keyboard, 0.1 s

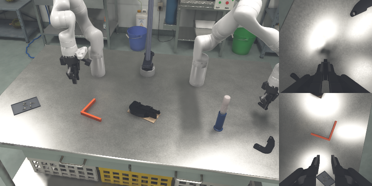R -325 745 1021, 1 100 -1, -13 -1 -99, 30. L 685 899 990, -1 100 0, -90 -1 -44, 8. Camera 978, 0 64 77, 100 0 0

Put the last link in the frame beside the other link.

R> d12 r3 s1 q3 l1 L> a10 r12 s2 e1 j1 x8
